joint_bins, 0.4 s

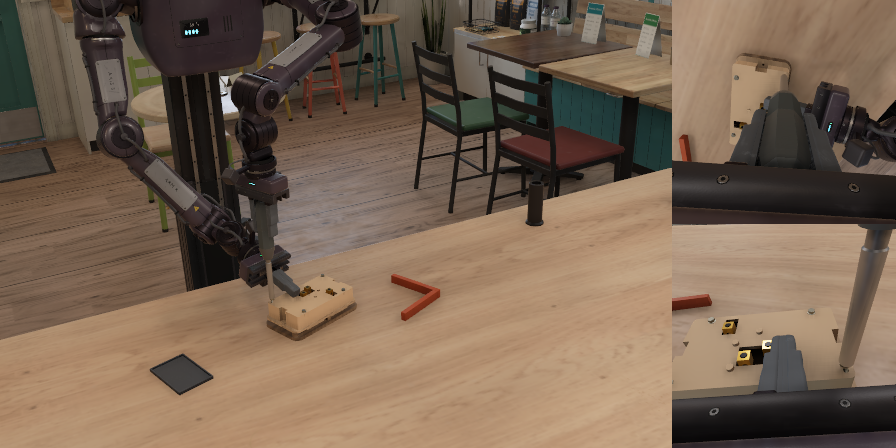R joints 19 7 -93 46 50 -8 -125, 483 23 827, 89 33 -32, 35 -94 0, 0. L joints 78 3 -102 67 -73 -6 -91, 486 -26 989, 0 0 -100, -91 -42 0, 31. Torso joints 922. Base. Camera 1922 -486 1662, -84 36 -41, 42 91 -5

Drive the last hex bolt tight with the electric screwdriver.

128 129 128 131 128 127 127 1 128 134 130 133 131 129 125 1 128 128 128 128
